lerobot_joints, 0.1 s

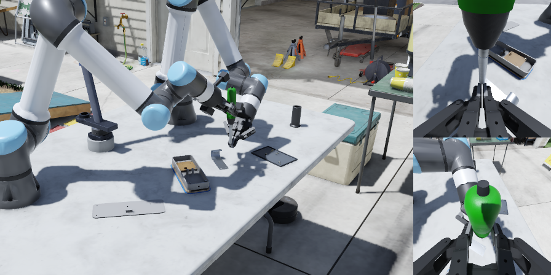R joints 31 22 110 174 54 -34, 473 155 213, 16 78 -61, 98 -19 2, 31. L joints -16 10 141 139 35 76, 474 194 85, 11 -82 -57, -99 -14 1, 2. Camera 1243 -1134 758, -51 76 -40, 83 56 2
{"right_j1.pos": 31.5, "right_j2.pos": 21.9, "right_j3.pos": 110.4, "right_j4.pos": 173.6, "right_j5.pos": 54.3, "right_j6.pos": -34.4, "right_grip.pos": 37, "left_j1.pos": -16.0, "left_j2.pos": 9.8, "left_j3.pos": 140.5, "left_j4.pos": 138.6, "left_j5.pos": 35.4, "left_j6.pos": 75.8, "left_grip.pos": 2}

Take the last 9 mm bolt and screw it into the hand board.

{"right_j1.pos": 34.4, "right_j2.pos": 21.6, "right_j3.pos": 112.3, "right_j4.pos": 180.4, "right_j5.pos": 62.9, "right_j6.pos": -24.0, "right_grip.pos": 25, "left_j1.pos": -16.1, "left_j2.pos": 9.8, "left_j3.pos": 140.6, "left_j4.pos": 138.6, "left_j5.pos": 35.3, "left_j6.pos": 75.8, "left_grip.pos": 0}
